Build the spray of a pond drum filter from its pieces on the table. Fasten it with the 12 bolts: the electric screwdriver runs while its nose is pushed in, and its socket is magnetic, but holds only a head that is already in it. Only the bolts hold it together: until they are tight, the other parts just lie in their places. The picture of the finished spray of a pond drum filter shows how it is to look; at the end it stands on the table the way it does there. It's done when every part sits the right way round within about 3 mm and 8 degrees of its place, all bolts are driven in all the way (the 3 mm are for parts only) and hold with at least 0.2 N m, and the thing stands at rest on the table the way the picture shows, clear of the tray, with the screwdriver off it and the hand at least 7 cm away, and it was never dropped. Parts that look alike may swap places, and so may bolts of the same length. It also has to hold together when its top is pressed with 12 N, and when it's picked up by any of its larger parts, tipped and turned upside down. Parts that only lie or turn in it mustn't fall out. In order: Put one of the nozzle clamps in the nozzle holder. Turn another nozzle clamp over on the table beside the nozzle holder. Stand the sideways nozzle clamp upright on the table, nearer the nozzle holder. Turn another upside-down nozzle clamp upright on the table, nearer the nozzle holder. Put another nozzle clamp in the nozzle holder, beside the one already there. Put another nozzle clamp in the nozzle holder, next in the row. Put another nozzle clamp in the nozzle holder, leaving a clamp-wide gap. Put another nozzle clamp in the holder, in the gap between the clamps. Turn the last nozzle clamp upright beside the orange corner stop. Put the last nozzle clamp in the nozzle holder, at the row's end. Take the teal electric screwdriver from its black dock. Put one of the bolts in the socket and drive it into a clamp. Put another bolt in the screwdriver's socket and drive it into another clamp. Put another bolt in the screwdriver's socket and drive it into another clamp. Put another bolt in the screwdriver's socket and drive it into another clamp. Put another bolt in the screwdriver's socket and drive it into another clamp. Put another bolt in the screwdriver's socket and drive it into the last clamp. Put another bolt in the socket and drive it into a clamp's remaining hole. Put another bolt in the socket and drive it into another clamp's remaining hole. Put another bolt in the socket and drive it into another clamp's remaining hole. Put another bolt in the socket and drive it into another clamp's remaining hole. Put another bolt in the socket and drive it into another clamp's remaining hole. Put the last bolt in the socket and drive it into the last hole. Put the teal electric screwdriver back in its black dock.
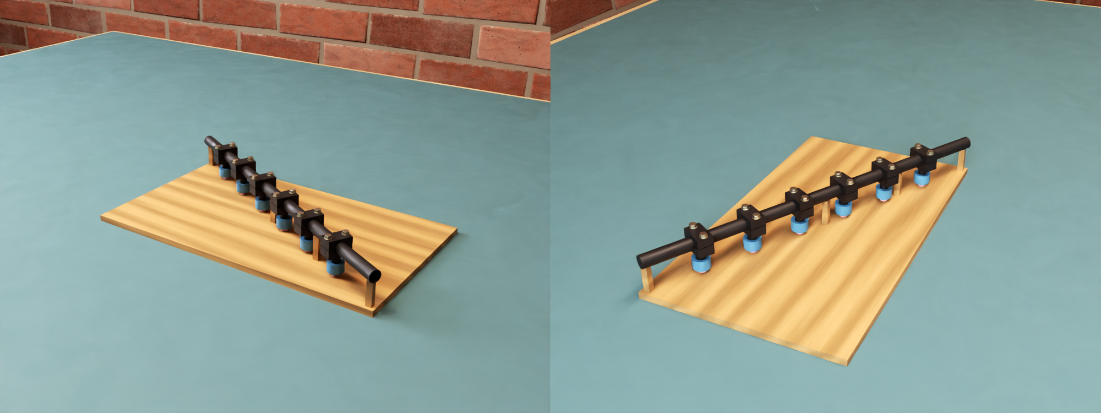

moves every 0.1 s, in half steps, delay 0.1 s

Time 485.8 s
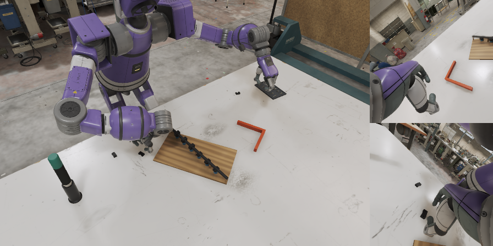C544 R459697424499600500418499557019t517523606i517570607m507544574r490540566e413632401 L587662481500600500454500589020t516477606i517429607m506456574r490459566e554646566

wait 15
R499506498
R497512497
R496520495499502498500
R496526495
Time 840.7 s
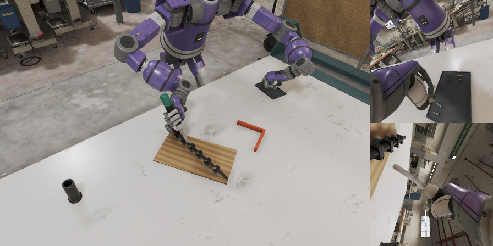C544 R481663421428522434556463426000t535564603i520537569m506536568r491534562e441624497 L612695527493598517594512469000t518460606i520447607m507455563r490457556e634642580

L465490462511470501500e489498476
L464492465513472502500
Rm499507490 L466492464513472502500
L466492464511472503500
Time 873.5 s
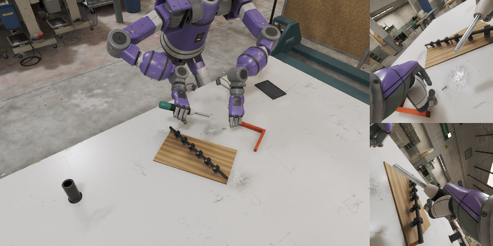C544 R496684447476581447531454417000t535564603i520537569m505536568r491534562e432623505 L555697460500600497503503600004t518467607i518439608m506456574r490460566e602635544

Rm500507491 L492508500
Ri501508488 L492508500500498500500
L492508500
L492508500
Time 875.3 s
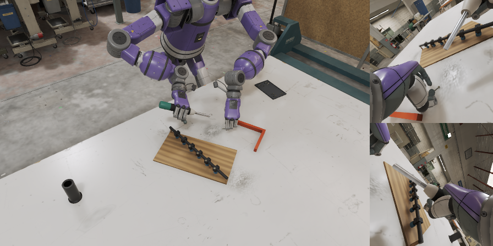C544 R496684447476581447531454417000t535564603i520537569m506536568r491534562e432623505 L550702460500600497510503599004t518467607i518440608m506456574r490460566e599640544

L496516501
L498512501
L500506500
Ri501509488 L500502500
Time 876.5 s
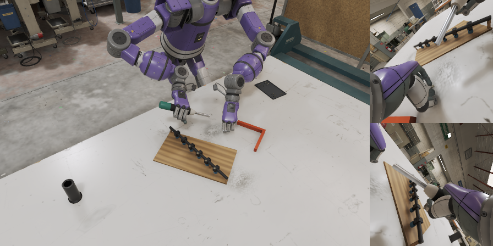C544 R496684447476581447531454417000t535564603i520537569m505536568r491534562e432623505 L549706460500600497515503599004t518467607i518440608m506456574r490460566e597642544

Lt500499500
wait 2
Lt500499500
Li499500500
Rm500507490
hold
Lt500498500i500501500
L501504502t500499499i500502499
Lt500496498i501504498m500500498r500500497
Ri501509488 Lt501496498i501505498m500500497
Lm500500497r500500497
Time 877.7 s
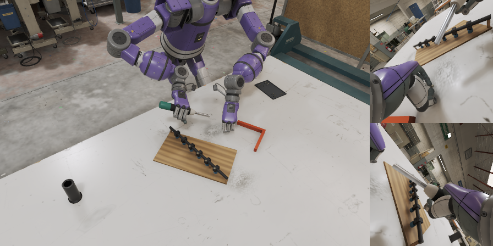C544 R496684447476581447531454417000t535564603i520537569m506536568r491534562e432623505 L549706460500600497515503599000t518463605i519443606m506456573r490460564e597642544

Rm499507490 Lt500497499i500503499m500500497r500500497
L500500500t500499500i500501500m500500497r500500497
Lt500498500i500502500m500500497r500500497
Li500502500m500500497r500499497
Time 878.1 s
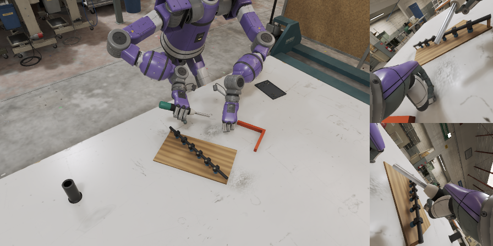C544 R496684447476581447531454417000t535564603i520537569m505536568r491534562e432623505 L549706460500600497515503599000t518460604i519446606m506456568r490459561e597642544

Lt500497499i500503499m500500497
Rm500507490r500510491 Lm500500497r500499498
Lm500500497r500499498
Lm500499498
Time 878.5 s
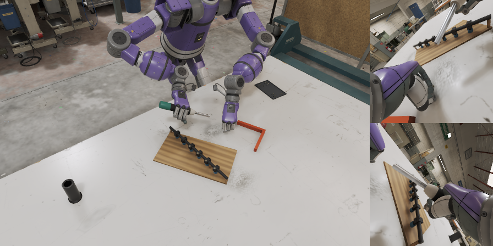C544 R496684447476581447531454417000t535564603i520537569m505536568r491534562e432623505 L549706460500600497515503599000t518460605i519446606m506456565r490458558e597642544

Lr500499499
Rr499510492 Lm500499499
hold
Rm501507491
L500496500
L500492500
L500486500t500497499
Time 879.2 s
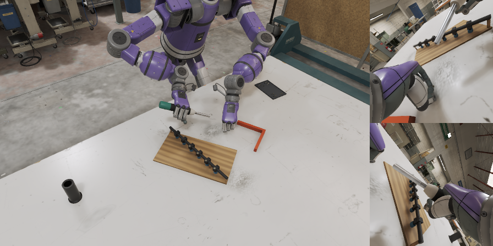C544 R496684447476581447531454417000t535564603i520537569m506536568r491533562e432623505 L549706460500600497515503599000t518460605i519446606m506455562r490457556e597642544

L500482500i500503499
L500480500
L500482500t500497499i501504499
Rm500507491 L500488500
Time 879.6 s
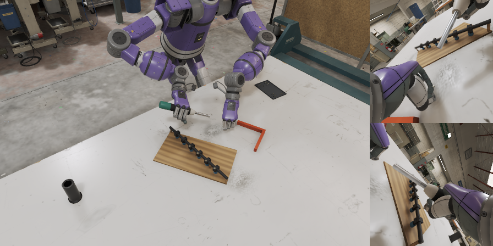C544 R496684447476581447531454417000t535564603i520537569m506536568r491533562e432623505 L549703460500600497515503599000t518460605i519446606m506455562r490457556e598641544

Lt500496498
Li500504498
hold
Rm499507491
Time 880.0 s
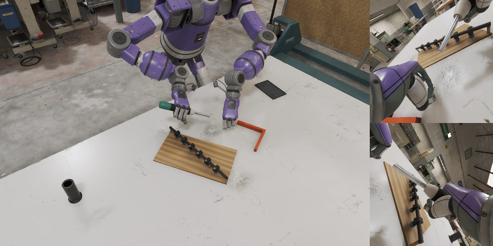C544 R496684447476581447531454417000t535564603i520537569m506536568r491533562e432623505 L549701460500600497515503599000t518460605i519447607m506455562r490457556e599640544

hold
hold
L501496502
Rr499510492 L499494502
L498492507501500504500
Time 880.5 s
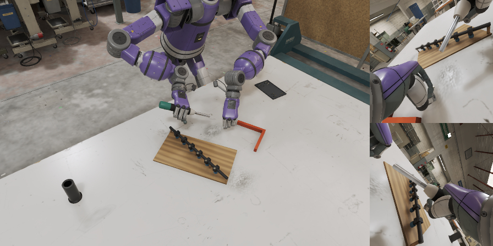C544 R496684447476581447531454417000t535564603i520537569m505536568r491533562e432623505 L549701460500600497515503599000t518460605i519447607m506455562r490457556e599640544

L496490514503498510500
L496490520507496515500
Rm500507490 L494492527507494517500
L492496534508492520500
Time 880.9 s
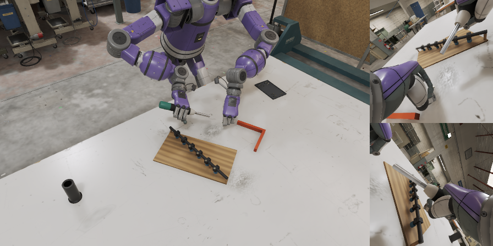C544 R496684447476581447531454417000t535564603i520537569m505536568r491533562e432623505 L548699463492600500513501599000t518460605i519447607m506455562r490457556e601640545

L491498538510492524500
Rm501507491 L491498538510492526500e528512523
L492500534512492526500t501496498
L493502525512492526500
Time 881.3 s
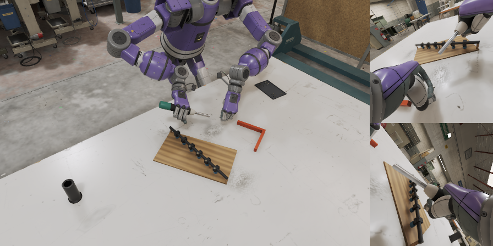C544 R496684447476581447531454417000t535564603i520537569m506536568r491533562e432623505 L545698471475597506507496600000t518460605i519447607m506455562r490457556e607643550

L496500514510492526500
L499500498510490526500
L504500484511490528500
L506500471510492526500
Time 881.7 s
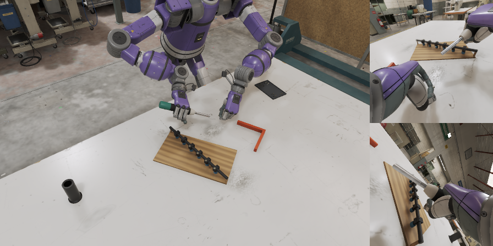C544 R496684447476581447531454417000t535564603i520537569m506536568r491533562e432623505 L544698473456589511502489599000t518460605i519447607m506455562r490457556e610646553

Rm500507491 L505502463510492526500
R504506501r498510493 L505502461510492524500
R511514501 L505504463509492522500
R520526502 L507508467508492520500
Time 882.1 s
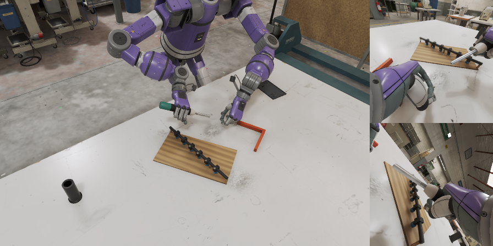C544 R496685447476581447531454417000t535564603i520537569m506536568r490534562e433623504 L544698466440579515499481598000t518460605i519447607m506455562r490457556e605648551

R526534504r499510492 L506512473505494517500
R533542505 L503514482504496511500
R535544504 L501514491
R533536505m499507490 L501512496501498502500
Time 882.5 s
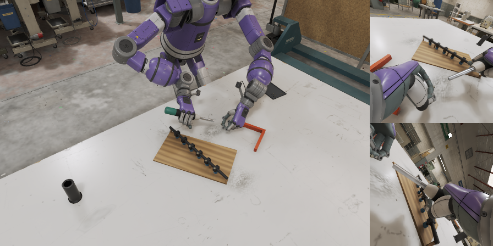C544 R502693448476581447531455417000t535564603i520537569m506536568r490534562e438629501 L545700461431571516498476597000t518460605i519447607m506455562r490457556e598650549

R525524505r500510492 L501508498i501505497
R516514504
R511508501
R504502501i501508488
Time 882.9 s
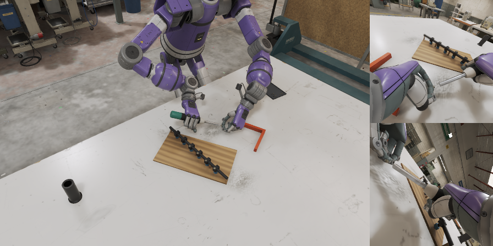C544 R507698448476581447531454417000t535564603i520537569m505536568r491534562e444634498 L545702460431570515498477597000t518460605i519447607m506455562r490457556e596650548

Rm500507490
R501498502502498499500
hold
hold
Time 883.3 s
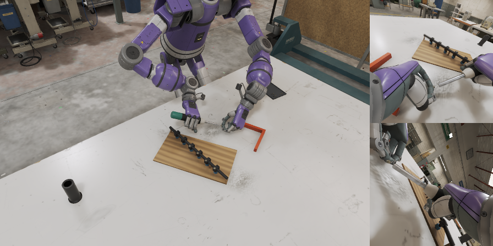C544 R507699448476581447532455417000t535564603i520537569m505536568r491534562e444634498 L545702460431570515498477597000t518460605i519447607m506455562r490457556e596650548

hold
Rm501507490
Lt501496499
hold
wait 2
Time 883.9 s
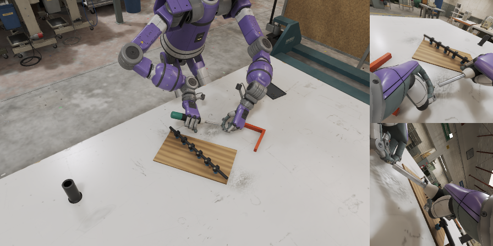C544 R507699448476581447532455417000t535564603i520537569m506536568r491534562e444634498 L545702460431571515498477597000t518460606i519447607m506455562r490457556e596650548

hold
Ri502508488
Rm500507490
hold
hold
hold
Rr499510491
hold
Ri501509488m499507491
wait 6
Rm500507491r499510492
hold
hold
hold
hold
Ri501509488
hold
Rm501507491
hold
hold
hold
hold
Rm500507491
Rr499510493
hold
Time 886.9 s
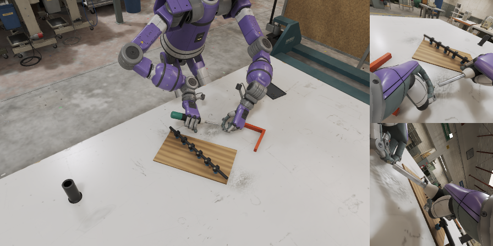C544 R507699448476581447532455417000t535564603i520537569m506536568r491533562e444634498 L545702460431571515498477597000t518460606i519447607m506455562r490457556e596650548

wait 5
Rm499507491r499510492
hold
hold
hold
hold
L498498501t500497499
Rm500507490 L492496500t500498499i501504497e505492496
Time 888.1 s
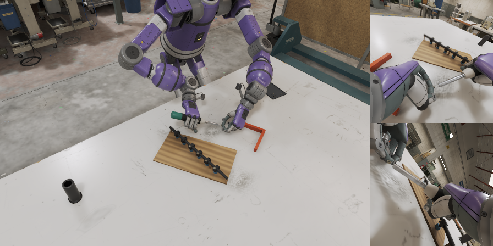C544 R507699448476581447532455417000t535564603i520537569m505536568r490534562e444634498 L545702460431570515498477597000t518460606i519447607m506455562r490457556e596650548

L487492500m500500501
L487492500
L489494499i501503498r500500501e500488494
Rm501507490 Lt500499500m500500501
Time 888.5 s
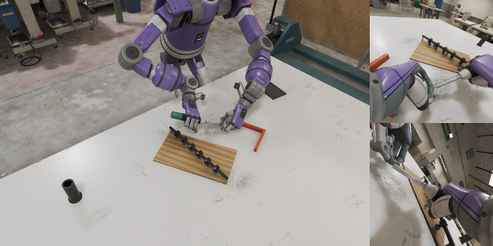C544 R507699448476581447532455417000t535564603i520537569m505536568r490534562e444634498 L542700460431570515498477597000t518460606i519447607m506455563r490457556e597649548

L498496501m500501502
R501500502500500500500 Li500503498r500501501e503492497
L498498501
Rr499510491 L498500499
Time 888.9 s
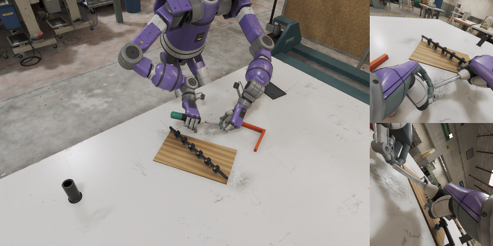C544 R507698448477581447532455417000t535564603i520537569m506536568r491534562e444634498 L542700460431571515498477597000t518460606i519447607m506456565r490458558e598647547

L498500501501500498500m500500501r500500501
L498500501
L498498501501500496500
Rm500507491r499510492 L498498501500502487500
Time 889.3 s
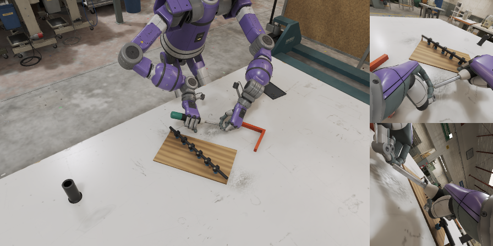C544 R507699448477581447532455417000t535564603i520537568m506536568r491533562e444634498 L542700460432571516497476597000t517460606i519447607m506456566r490458559e597646547

L498496499500504481500
L498498499500506479500
L499496498500504481500e495474485
L500498500501502489500
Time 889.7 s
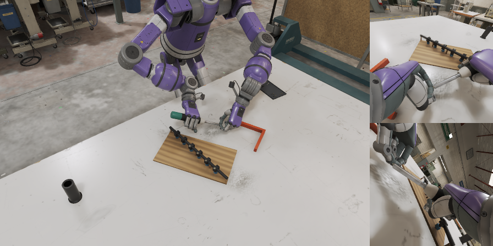C544 R507699448477581447532455417000t535564603i520537569m506536568r490533562e444634498 L542700460442579518497476597000t517460606i519447607m506456566r490458559e597643545

hold
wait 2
Rm499507491
L496498501501500498500t501496498i501505497
L494496502501500491500t502494497i502506496m500499499r500500499
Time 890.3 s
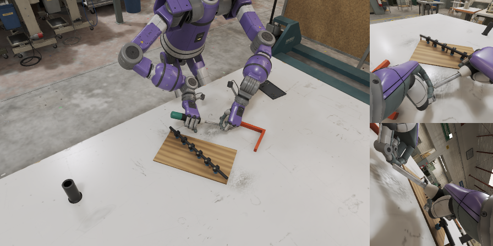C544 R507699448477581447532455417000t535564603i520537569m505536568r490533562e444634498 L542700460444581518497476597000t517460606i519447607m506456566r490458559e597641544

L492494500501500489500m500499498r500499498
L489494499i501507495
Rm500507491 L487492500m500500498
L487492500r500500499
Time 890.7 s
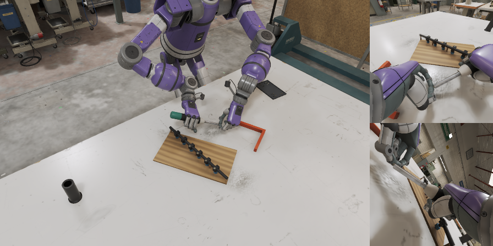C544 R507698448477581447532454417000t535564603i520537569m505536568r490533562e444634498 L542700460449584519495476597000t518460606i521447607m506455564r490457557e596639543

L487494500
Rm501507491r500510492 L485494500
hold
hold
